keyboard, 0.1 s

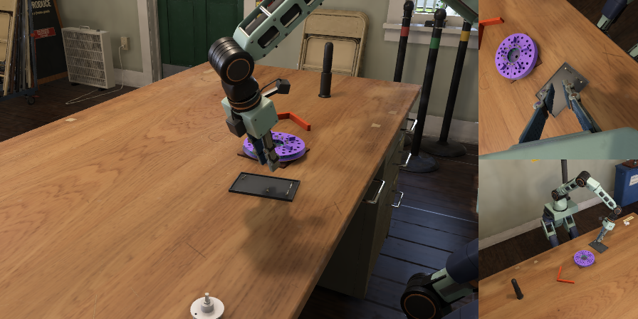R 67 429 922, 29 87 40, 64 14 -76, 22. Base. Camera 509, 0 42 91, 100 -1 0

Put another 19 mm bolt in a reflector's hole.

> a2 f4 s4 i3 q4 l3
